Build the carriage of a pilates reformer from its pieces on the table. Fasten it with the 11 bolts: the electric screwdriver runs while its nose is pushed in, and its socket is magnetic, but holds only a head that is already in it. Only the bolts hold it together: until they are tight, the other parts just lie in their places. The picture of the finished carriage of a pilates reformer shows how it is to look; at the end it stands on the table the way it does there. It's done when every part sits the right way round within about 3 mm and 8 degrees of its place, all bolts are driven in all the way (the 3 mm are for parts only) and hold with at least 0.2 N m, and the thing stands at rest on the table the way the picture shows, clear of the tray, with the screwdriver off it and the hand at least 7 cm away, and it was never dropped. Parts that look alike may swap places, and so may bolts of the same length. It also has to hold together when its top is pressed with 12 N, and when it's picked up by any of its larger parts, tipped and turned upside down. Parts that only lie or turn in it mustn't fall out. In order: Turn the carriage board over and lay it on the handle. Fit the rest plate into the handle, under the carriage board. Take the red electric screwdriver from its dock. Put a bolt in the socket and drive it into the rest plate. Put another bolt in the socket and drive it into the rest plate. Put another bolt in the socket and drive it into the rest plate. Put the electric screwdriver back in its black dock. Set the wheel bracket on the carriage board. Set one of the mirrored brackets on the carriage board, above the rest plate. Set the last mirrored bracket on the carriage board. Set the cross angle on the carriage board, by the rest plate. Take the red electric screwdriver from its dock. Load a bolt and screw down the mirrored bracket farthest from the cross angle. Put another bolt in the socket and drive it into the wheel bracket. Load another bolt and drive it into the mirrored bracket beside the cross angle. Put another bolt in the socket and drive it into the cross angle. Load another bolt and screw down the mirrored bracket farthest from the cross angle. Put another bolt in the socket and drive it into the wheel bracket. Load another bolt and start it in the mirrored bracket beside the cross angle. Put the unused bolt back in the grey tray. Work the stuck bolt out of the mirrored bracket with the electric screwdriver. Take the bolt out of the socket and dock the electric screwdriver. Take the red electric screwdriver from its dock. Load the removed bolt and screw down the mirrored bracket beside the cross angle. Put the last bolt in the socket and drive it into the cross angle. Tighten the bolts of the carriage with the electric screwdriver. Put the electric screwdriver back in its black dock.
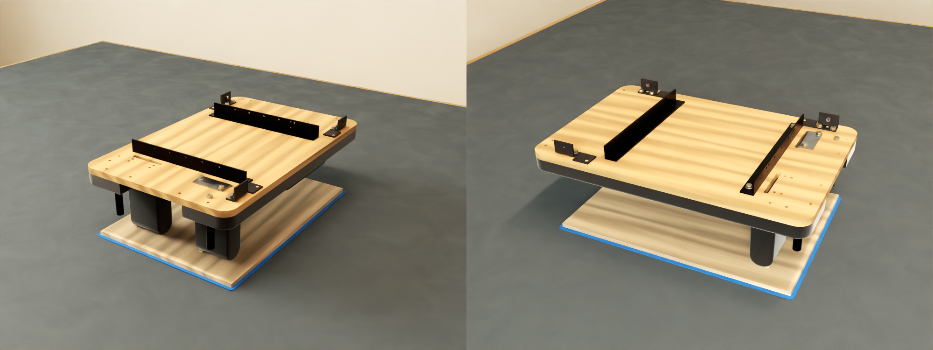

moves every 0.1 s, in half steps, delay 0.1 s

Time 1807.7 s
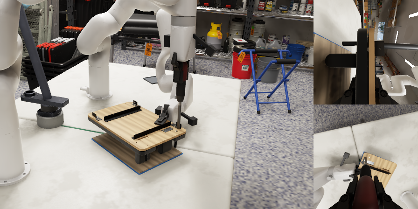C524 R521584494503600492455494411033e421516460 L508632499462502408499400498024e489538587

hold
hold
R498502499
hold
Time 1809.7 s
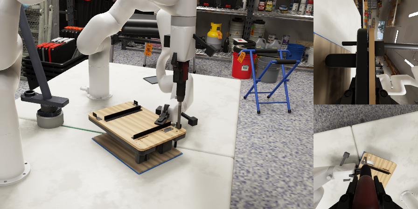C524 R521584494503600492455495411033e421516460 L508632500461502408499400499024e490538587

hold
hold
hold
hold
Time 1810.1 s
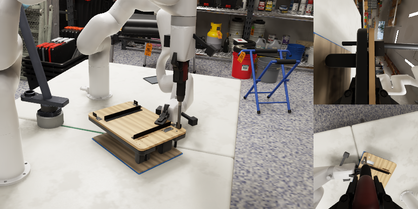C524 R521584494502600492455494411033e421516460 L508632500461502408499400499024e490538587

hold
hold
hold
hold
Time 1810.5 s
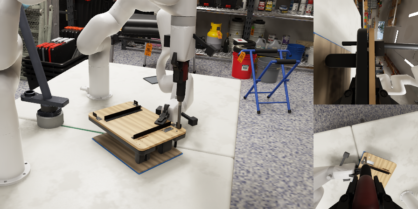C524 R521584494502600492455494411033e421516460 L508632500461501408499400499024e490538587

hold
hold
hold
hold
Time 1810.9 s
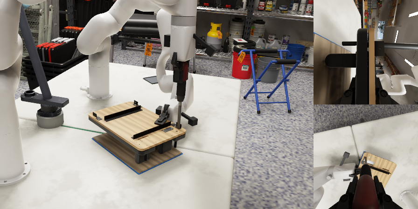C524 R521584494503600492455494411033e421516460 L508632500461501408499400499024e490538587

hold
hold
R503502499501500503500
R505502499
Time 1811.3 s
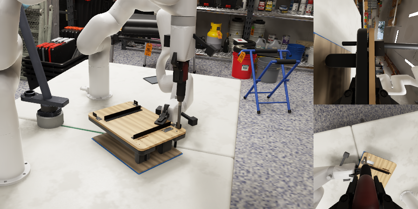C524 R522584494501600492455494411033e422516460 L508632500461502408499400499024e490538587

R507502499500500504500
R509502500497500505515
R507504499498502503507
hold
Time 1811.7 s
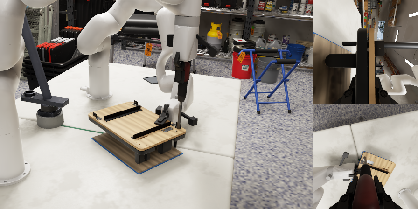C524 R523584494498600491455491411035e425518461 L508632500461501408499400499024e490538587

hold
hold
R500498500499532497500
R501500498499574493500
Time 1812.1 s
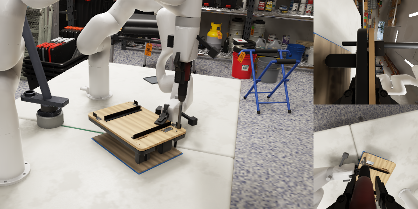C524 R523584494498600491447492416041e425518461 L508632500462502408499400499024e490538587

R503502499500602491500
R501504498500610491500
R500504500499612490500
R499500502498610492500
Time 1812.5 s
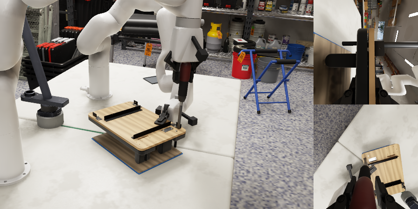C524 R523585495499600492403497476041e425518462 L508632500461501408499400499024e490538587

R500498500499610490500
R500500500499610490500
R502500501499612490500
R505500503499610490460
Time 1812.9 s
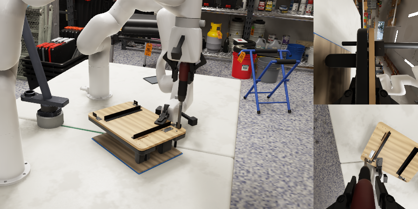C524 R524585495499600492416504554040e424518463 L508632500462501408499400499024e490538587

R506500501499576495500
R503500502501534498500
hold
hold
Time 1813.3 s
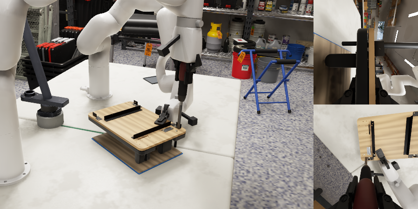C524 R525585495499600492440506580034e425518463 L508632500461501408499400499024e490538587

hold
hold
hold
hold
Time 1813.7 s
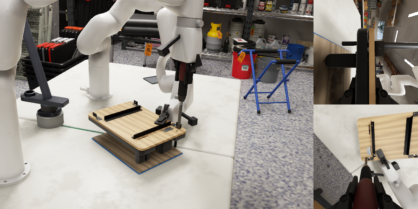C524 R525585495499600492440506580034e425518463 L508632500461501408499400499024e490538587

hold
hold
hold
hold
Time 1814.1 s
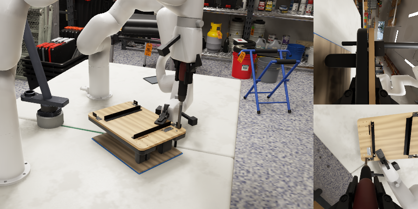C524 R525585495499600492440506580034e425519463 L508632500461502408499400498024e490538587

hold
hold
R499502502501498498500
R499500502501488498500
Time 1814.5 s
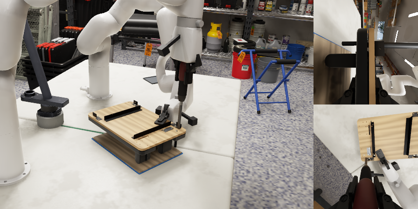C524 R525585495499600492439506579034e425518463 L508632500461501408499400499024e490538587

R496500502500480500500
R497500501501476498500
R497498501503476499500
R500498500503476499500
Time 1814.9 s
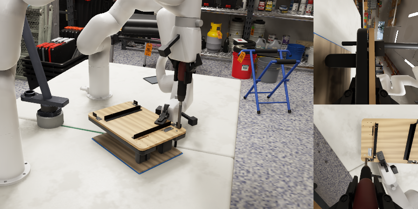C524 R524585495501600492427506568034e424518463 L508632500461501408499400499024e490538587

R498498499502476501500
R496498502501476498500
R496498502503478499500
R497498501502478501500
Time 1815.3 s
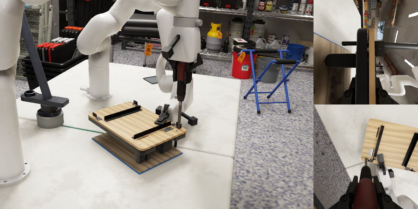C524 R523585495502600492416506553033e422517462 L508632500461502408499400499024e490538587

R497500501500476500500
R497498501502476501500
R498500499502476501500
R498500499503476499500
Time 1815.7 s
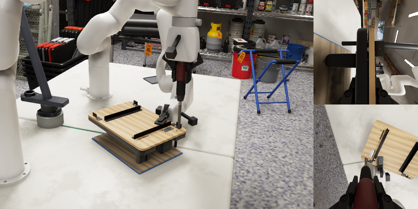C524 R522585495503600492408506540033e421517461 L508632500461501408499400499024e490538587

R497500501503476499500
R497500501502478501500
R497500498502478501500
R497500498503476499500
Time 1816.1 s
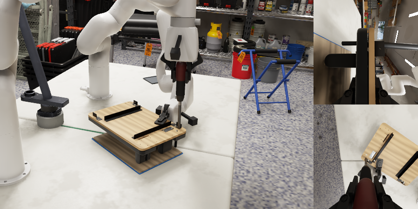C524 R522585495505600492402506521033e420516461 L508632500461502408499400499024e490538587

R497500498503476499500
R498500499502478501500
R497498501502476501500
R497500498502476501500
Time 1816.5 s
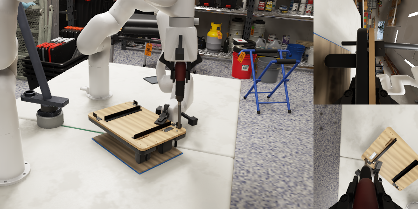C524 R521584495506600493400506506033e418515460 L508632500461501408499400499024e490538587

R497500498502476501500
R497500498502476501500
R497500498502480501500
R497500501502488501500
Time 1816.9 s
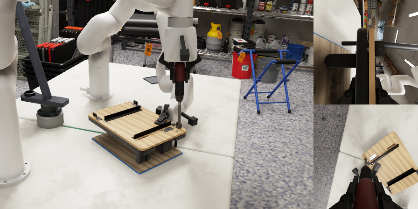C524 R521584494507600495401506489033e417515459 L508632500461502408499400499024e490538587

hold
hold
hold
hold
